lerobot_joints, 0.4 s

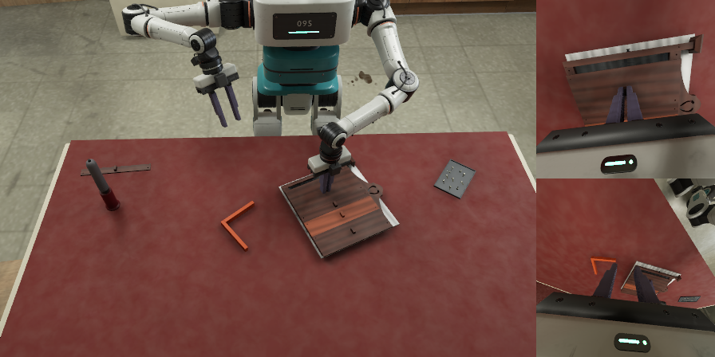R joints 109 79 -94 134 -87 74 22, 397 -243 241, 35 25 -90, -57 82 0, 40. L joints 73 14 -82 69 -107 88 -101, 532 66 44, 0 0 -100, -42 91 0, 7. Torso joints 342. Base. Camera 1407 -113 1235, -61 -1 -79, 1 100 -2
{"right_j1.pos": 108.5, "right_j2.pos": 79.1, "right_j3.pos": -94.1, "right_j4.pos": 134.3, "right_j5.pos": -86.7, "right_j6.pos": 73.7, "right_j7.pos": 21.8, "right_grip.pos": 31, "left_j1.pos": 73.0, "left_j2.pos": 14.2, "left_j3.pos": -81.9, "left_j4.pos": 69.5, "left_j5.pos": -106.7, "left_j6.pos": 87.8, "left_j7.pos": -101.0, "left_grip.pos": 5, "t1.pos": 342.5, "forward.pos": 0.0, "left.pos": 0.0, "turn_left.pos": 0.0}

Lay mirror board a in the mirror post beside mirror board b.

{"right_j1.pos": 108.5, "right_j2.pos": 79.3, "right_j3.pos": -94.1, "right_j4.pos": 134.3, "right_j5.pos": -86.7, "right_j6.pos": 73.7, "right_j7.pos": 21.5, "right_grip.pos": 31, "left_j1.pos": 73.1, "left_j2.pos": 14.2, "left_j3.pos": -81.9, "left_j4.pos": 69.5, "left_j5.pos": -106.6, "left_j6.pos": 87.9, "left_j7.pos": -100.9, "left_grip.pos": 17, "t1.pos": 342.4, "forward.pos": 0.0, "left.pos": 0.0, "turn_left.pos": 0.0}
